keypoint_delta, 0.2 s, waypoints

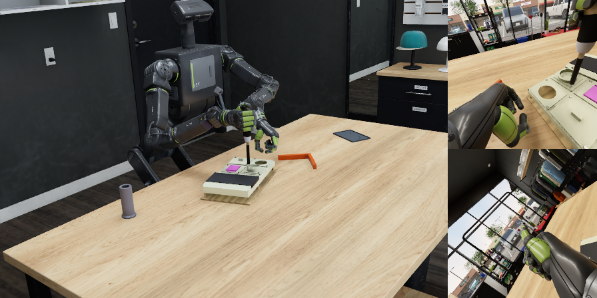R 112 477 1772, 98 -9 -17, -17 -8 -98, 0, tips 54 100 77, 22 32 65, 5 28 63, -11 27 62, -28 38 71. L 119 682 1912, -23 90 -38, -82 3 57, 2, tips 17 -35 106, 18 -59 108, 7 -44 74, -10 -40 66, -21 -39 60. Base. Camera 731, -2 32 95, 100 6 0

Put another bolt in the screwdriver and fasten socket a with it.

R499498500500499500500499500t500500500i500503496m500505495r500503496l500501499 L500500500504500497496500502t500499500i500500500m500500500r500500500l499499499 B501500500
